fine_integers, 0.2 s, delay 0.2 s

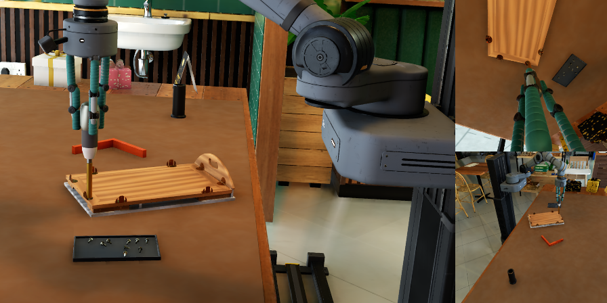R 596 -116 179, 1 -2 -100, -99 12 -1, 37. Base. Camera 337 1227 528, -1 -96 -28, -100 -1 6
59597,-11647,17851,20823,-23422,264,3662,0,0,0

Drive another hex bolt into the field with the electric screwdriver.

59665,-11573,17451,20816,-23410,245,1972,-1,-16,-2
